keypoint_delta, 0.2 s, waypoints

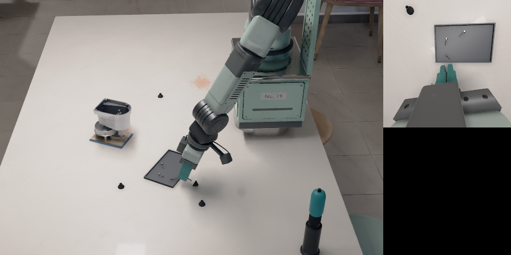R -28 1056 1279, -32 94 10, 30 0 95, 6. Camera 1091, 0 57 82, 100 1 0

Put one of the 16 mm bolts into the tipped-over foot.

R502504499501500506498500494
